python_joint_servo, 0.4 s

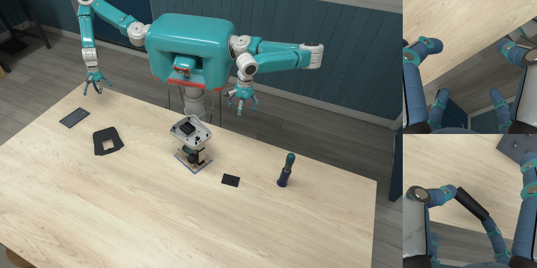R joints 63 124 -97 139 -102 49 -25, 222 -500 137, 10 -6 -99, -54 -84 0, 47, tips 0 -29 123, 75 0 122, 0 31 123, -77 0 121. L joints 74 92 -53 131 -71 94 -32, 326 334 298, -1 0 -100, 0 -100 0, 83, tips 0 48 123, 49 0 123, 0 -48 123, -49 0 123. Torso joints 443. Base. Camera 1209 426 1079, -64 -20 -74, -29 96 -1
right.servo_j([1.095, 2.170, -1.695, 2.420, -1.786, 0.859, -0.434])
right.gripper.move(0.047)
right.move_thumb(0.000, -0.029, 0.123)
right.move_index(0.075, 0.000, 0.122)
right.move_middle(0.000, 0.031, 0.123)
right.move_ring(-0.077, 0.000, 0.121)
left.servo_j([1.285, 1.597, -0.930, 2.281, -1.240, 1.633, -0.550])
left.gripper.move(0.083)
left.move_thumb(0.000, 0.048, 0.123)
left.move_index(0.049, 0.000, 0.123)
left.move_middle(0.000, -0.048, 0.123)
left.move_ring(-0.049, 0.000, 0.123)
torso.move(0.443)
base.move(0.000, 0.000, 0.000)

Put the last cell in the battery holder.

right.servo_j([1.255, 2.048, -1.436, 2.463, -1.521, 1.179, -0.300])
right.gripper.move(0.032)
right.move_thumb(0.000, -0.022, 0.120)
right.move_middle(0.000, 0.020, 0.120)
right.move_ring(-0.075, 0.000, 0.122)
left.servo_j([1.285, 1.597, -0.930, 2.280, -1.240, 1.633, -0.551])
left.gripper.move(0.084)
left.move_thumb(0.000, 0.049, 0.123)
left.move_index(0.048, 0.000, 0.123)
left.move_middle(0.000, -0.049, 0.123)
